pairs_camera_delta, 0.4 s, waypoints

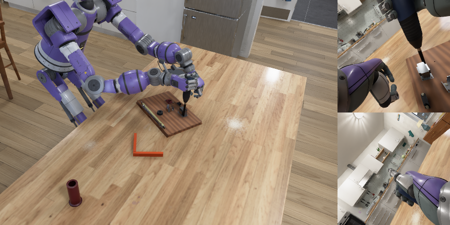R 148 -160 1388, 96 -17 22, 28 58 -77, 0, tips 66 95 80, 21 38 78, 5 36 76, -11 34 74. L 131 -86 1563, -8 78 62, -77 -44 46, 1, tips 17 -35 106, 19 -59 108, 7 -44 74, -10 -40 66. Base. Camera 1717, 8 -78 -62

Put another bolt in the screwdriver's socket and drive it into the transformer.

R: position x=-2 y=+1 z=+1 rotation rx=-0.1 ry=-0.2 rz=+0.2 thumb thumb_x=-1 thumb_y=+0 thumb_z=+0 index index_x=+0 index_y=+1 index_z=-7 middle middle_x=+1 middle_y=+2 middle_z=-7 ring ring_x=+0 ring_y=+1 ring_z=-5 | L: position x=+0 y=+0 z=+0 grip=+1 thumb thumb_x=+0 thumb_y=+0 thumb_z=+0 index index_x=+0 index_y=+0 index_z=+0 middle middle_x=+0 middle_y=+0 middle_z=+0 ring ring_x=-1 ring_y=+0 ring_z=+0 | base forward=+0 left=+0 turn_left=+0.0
